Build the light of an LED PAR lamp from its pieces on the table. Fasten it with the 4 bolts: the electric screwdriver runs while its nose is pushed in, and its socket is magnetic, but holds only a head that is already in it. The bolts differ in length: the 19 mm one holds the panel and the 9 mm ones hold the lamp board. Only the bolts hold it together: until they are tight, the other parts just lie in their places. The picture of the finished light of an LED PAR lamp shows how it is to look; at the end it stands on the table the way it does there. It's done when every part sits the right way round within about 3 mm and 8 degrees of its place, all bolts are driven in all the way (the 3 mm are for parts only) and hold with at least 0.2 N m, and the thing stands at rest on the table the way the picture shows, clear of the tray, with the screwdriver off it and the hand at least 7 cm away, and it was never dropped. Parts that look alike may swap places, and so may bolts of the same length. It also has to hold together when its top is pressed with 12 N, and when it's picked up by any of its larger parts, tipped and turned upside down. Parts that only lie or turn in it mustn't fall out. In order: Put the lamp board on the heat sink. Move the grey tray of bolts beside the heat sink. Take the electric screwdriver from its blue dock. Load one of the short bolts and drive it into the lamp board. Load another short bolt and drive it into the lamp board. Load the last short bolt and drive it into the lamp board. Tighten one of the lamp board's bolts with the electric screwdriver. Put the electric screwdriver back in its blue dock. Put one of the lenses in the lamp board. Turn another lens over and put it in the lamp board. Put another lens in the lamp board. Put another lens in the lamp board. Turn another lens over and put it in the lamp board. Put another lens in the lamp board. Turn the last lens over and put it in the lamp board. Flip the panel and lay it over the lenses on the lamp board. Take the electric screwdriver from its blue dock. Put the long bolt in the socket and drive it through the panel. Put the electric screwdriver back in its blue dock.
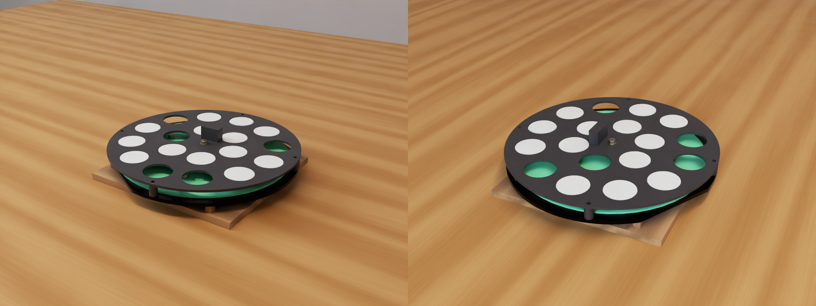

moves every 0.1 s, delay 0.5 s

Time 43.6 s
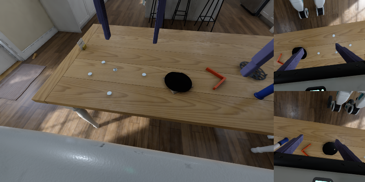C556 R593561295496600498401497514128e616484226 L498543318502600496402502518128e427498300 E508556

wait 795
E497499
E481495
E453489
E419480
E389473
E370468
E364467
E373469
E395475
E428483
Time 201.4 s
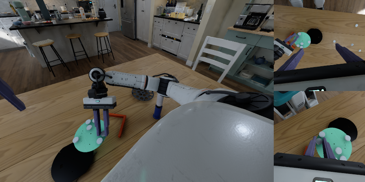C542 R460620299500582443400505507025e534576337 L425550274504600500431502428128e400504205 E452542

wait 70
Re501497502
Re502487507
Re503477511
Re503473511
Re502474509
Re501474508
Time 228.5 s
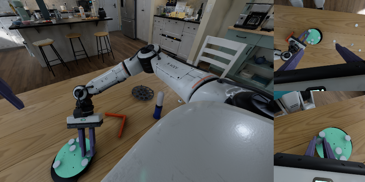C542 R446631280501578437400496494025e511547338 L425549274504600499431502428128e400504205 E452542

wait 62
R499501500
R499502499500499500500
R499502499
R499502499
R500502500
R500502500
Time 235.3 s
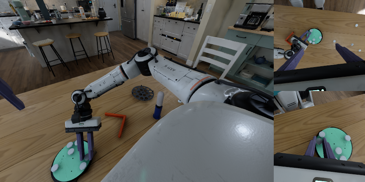C542 R445633279500578437400496495025e510548338 L425549274504600499431502428128e400504205 E452542

R500503501
R500503500
R500503500
R500504500
R500500500500500500500
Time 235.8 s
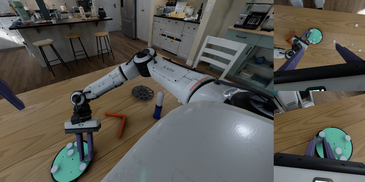C542 R445634278501578437400496494025e510549337 L425549274504600499431502428128e400504205 E452542

hold
hold
hold
hold
hold
hold
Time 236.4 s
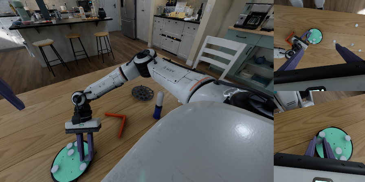C542 R445634278501578437400496494025e510549337 L425549274504600499431502428128e400504205 E452542

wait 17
R501500500
hold
hold
R501500500500500499500
hold
hold
hold
hold
hold
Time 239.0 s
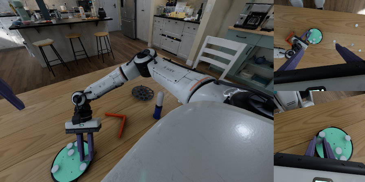C542 R445634278501578437400496494025e510549337 L425549274504600499431502428128e400504205 E452542

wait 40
R499501501
hold
hold
hold
hold
hold
hold
hold
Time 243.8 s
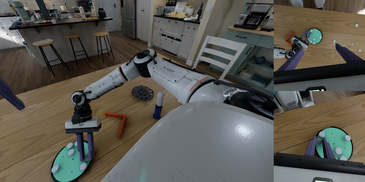C542 R445634279501578437400496494025e510549337 L425549274504600499431502428128e400504205 E452542

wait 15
R500501500500500500514
R500501500500500500511
hold
hold
hold
hold
hold
hold
hold
hold
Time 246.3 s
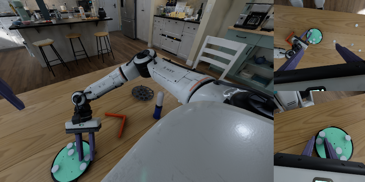C542 R445635279501578437400496494036e510549337 L425549274504600499431502428128e400504205 E452542

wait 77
R500496500
R500487500
R501477503501501499505
R505469509502503499500
R511468519502505498506
R517474532503508496500
R522480540504510494505e530479510
R525483542505511494500 Le500500500
R526484542505512495505e534482506
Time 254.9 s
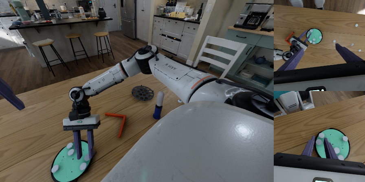C542 R446625280500579438400497496036e513543339 L425549274504600499431502428128e400504205 E452542

R528484541505512494500
R529483541505512494505
R532488538505513494500
R534491537505514495506
R534491537505514495500e538493497
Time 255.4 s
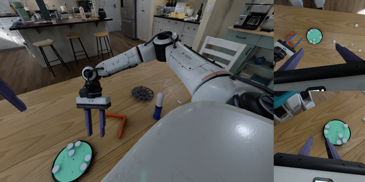C542 R457614301496583445401505516052e530533344 L425549274504600499431502428128e400504205 E452542

R535491536505514495505
R537492535505514495500
R539493533505514495506
R539494532505515496500e537503490
R539496531505516496506
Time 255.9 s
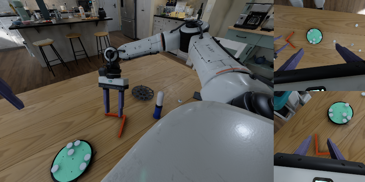C542 R474607323491589455410511541063e552528344 L425549274504600499431502428128e400504205 E452542

R541497530505516496500
R543498529504516497506
R545499529504516497500
R546500528504516497505
R544500527504516498500
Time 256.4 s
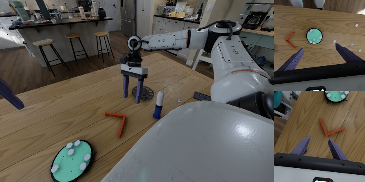C542 R494604342486593467426512567080e573530339 L425549274504600499431502428128e400504205 E452542

R544501526504516498505
R545503525504516498500
R547504523504516499506
R548504522504516499500
R548504520503516499500
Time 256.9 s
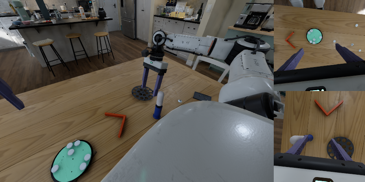C542 R518604359481596479451509587091e592540329 L425549274504600499431502428128e400504205 E452542

R548507517503516500500
R549510515503516500500
R548510514503516501500e511515480
R546510513503515501505
R546511511503515501500
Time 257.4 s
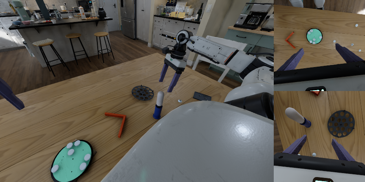C542 R544606373477597492480504598102e603550318 L425549274504600499431502428128e400504205 E452542

R547512510502515501500e507510484
R549513508502515502500
R548515506502515502505
R547517504502514502505e504509486
R547518502502514502505
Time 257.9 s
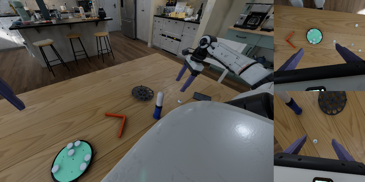C542 R570612381474596504510499599102e609557307 L425550274504600499431502428128e400504205 E452542

R548517501502513503505
R545517500502512503497
R537520500502511502500
R526521500501508501500e497508500
R513520499
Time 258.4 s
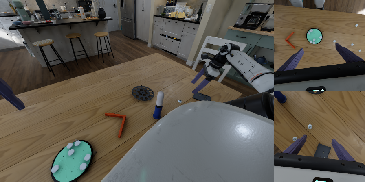C542 R597620385472595515537497593107e612561300 L425549274504600499431502428128e400504205 E452542

R504516499
R501508500
hold
hold
R500500500
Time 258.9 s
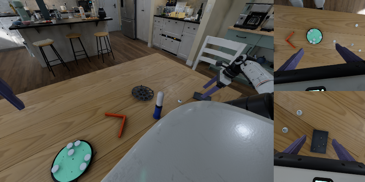C542 R615630385470593521552497585104e611564299 L425549274504600499431502428128e400504205 E452542

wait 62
R501505501500500500503
R501514502
R501518502500500500484
R501517502
R501512500
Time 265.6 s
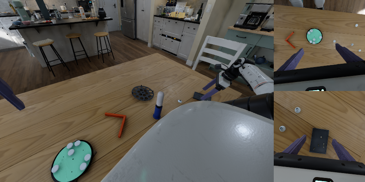C542 R615633385471593521552497585104e611565299 L425549274504600499431502428128e400504205 E452542

hold
hold
R500500500500500500460
R500500500500500500460
R500500501500500500490
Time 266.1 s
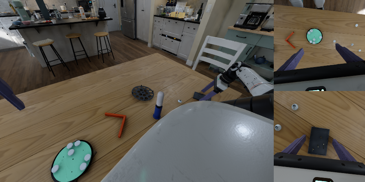C542 R616640385471593521552497585090e609567302 L425549274504600499431502428128e400504205 E452542

R500500501500500500490
R500500501500500500490
hold
hold
hold
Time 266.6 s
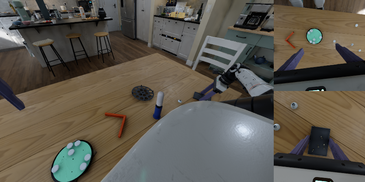C542 R616640385471593521552497586078e609567302 L425549274504600499431502428128e400504205 E452542

hold
hold
hold
hold
hold
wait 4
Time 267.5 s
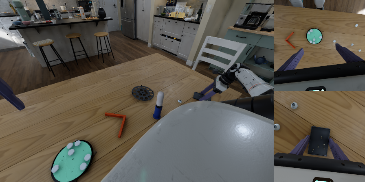C542 R616640385471593521552497586078e609567302 L425549274504600499431502428128e400504205 E452542

hold
hold
hold
hold
hold
hold
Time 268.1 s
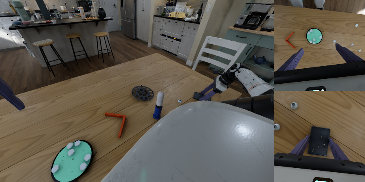C542 R616640385471593521552497586078e609567302 L425549274504600499431502428128e400504205 E452542

hold
hold
hold
hold
hold
hold
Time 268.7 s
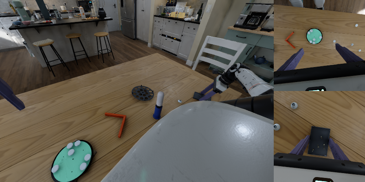C542 R616640385471593521552497586078e609567302 L425549274504600499431502428128e400504205 E452542

hold
hold
hold
hold
hold
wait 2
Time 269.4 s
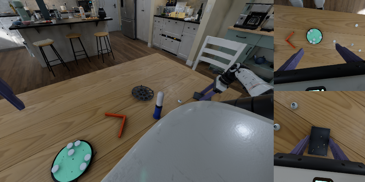C542 R616640385471593521552497586078e609567302 L425549274504600499431502428128e400504205 E452542

hold
hold
hold
hold
hold
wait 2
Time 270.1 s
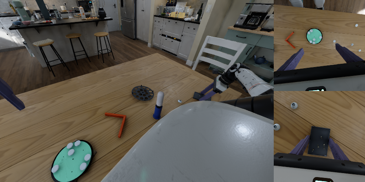C542 R616640385471593521552497586078e609567302 L425549274504600499431502428128e400504205 E452542

hold
hold
hold
hold
hold
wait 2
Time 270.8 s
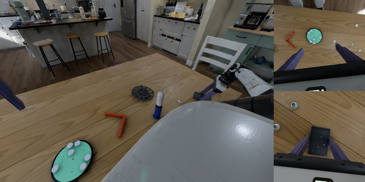C542 R616640385471593521552497586078e609567302 L425549274504600499431502428128e400504205 E452542

hold
hold
hold
hold
hold
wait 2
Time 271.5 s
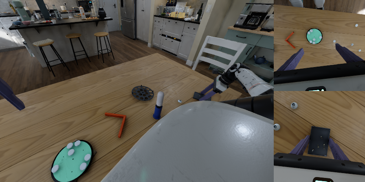C542 R616640385471593521552497586078e609567302 L425549274504600499431502428128e400504205 E452542

hold
hold
hold
hold
hold
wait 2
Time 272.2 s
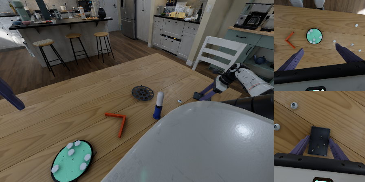C542 R616640385471593521552497586078e609567302 L425549274504600499431502428128e400504205 E452542

hold
hold
hold
hold
hold
hold
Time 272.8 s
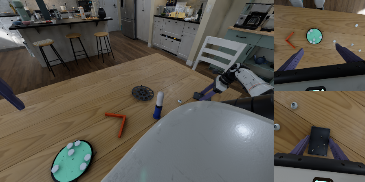C542 R616640385471593521552497586078e609567302 L425549274504600499431502428128e400504205 E452542

hold
hold
hold
hold
hold
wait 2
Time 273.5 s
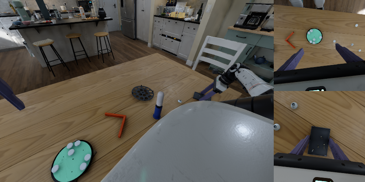C542 R616640385471593521552497586078e609567302 L425549274504600499431502428128e400504205 E452542

hold
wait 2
E508501
E531505
E564510
E596516
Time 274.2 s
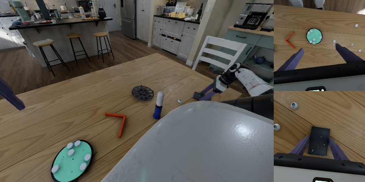C542 R616640385471593521552497586078e609567302 L425549274504600499431502428128e400504205 E452542

E619520
E626521
E618520
E594516
E559510
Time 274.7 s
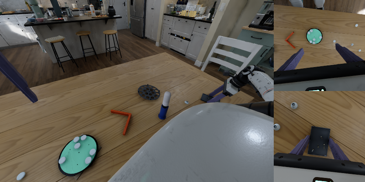C544 R640640365474593525565497576078e620566283 L434549286504600499420502440128e398503222 E461544

hold
hold
hold
hold
hold
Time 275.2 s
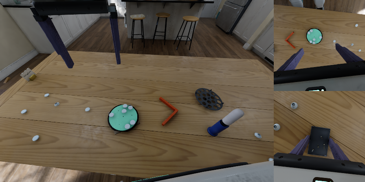C550 R694638260494593535597497525078e631564205 L480546314502600497400502497128e414501282 E496549

hold
hold
hold
hold
hold
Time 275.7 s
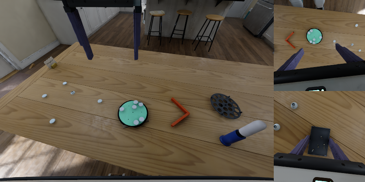C550 R695637248496593536598497519078e629564197 L485546315502600497400502504128e417501288 E500550

hold
hold
hold
hold
hold
hold
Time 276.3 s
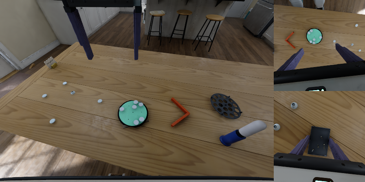C550 R695637248496593536598497519078e629564197 L485546315502600497400502504128e417501288 E500550

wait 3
R500498500 L498502500500500500493
R500490501 L491509500500498500500
R499481502 L481516499500497500481
R496473506e498497493 L471523498500495500500
R492470510 L464529498500494500480
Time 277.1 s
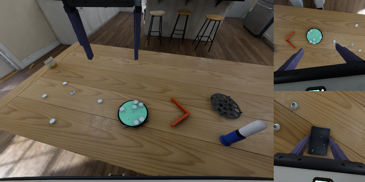C550 R695637248496593536598497519078e629563197 L485546315502600497400502504128e417501288 E500550

R486472520501499500500 L462532497500494500500
R479474529501498500500 L462532497500494500488
R475476535500497500500 L463531498500493500500e468516485
R473478537500497500500e501500503 L463531499500493500487
R470479539501497500500 L464532498499494500500
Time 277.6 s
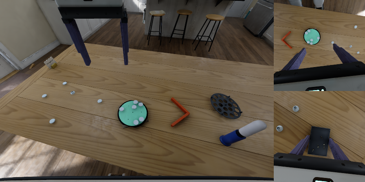C550 R694630250496593536598497519078e628562194 L476554315502600497400502498099e405506285 E500550

R468479539501497500500 L463532497499494500488
R467481539500497500500e504497509 L462531497500494500500
R466483538500497500500 L462532496500494500488
R465484536501497500500 L463532497500494500500
R464485535501497501500 L465531498500494501494
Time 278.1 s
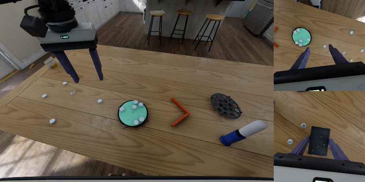C550 R682618267495594535597497522078e628561194 L456572314503600498401502485072e388517277 E500550

R464485536501497501500e507493516 L471525498500495501500
R463487536500496500500 L479519499500496500500
R462488534500496500500 L488510499
R461489532500497500500e507489520
R461489531501497500500
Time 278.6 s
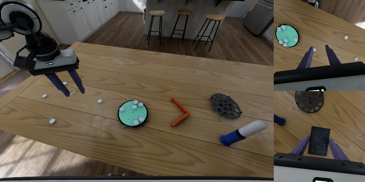C550 R663611288494594535596496528078e631558199 L436590313503600497403502474042e375527265 E500550

R461490530501497500500
R458492528500497500500
R457492527501497500500
R457492527501496501500
R457493527500496501500
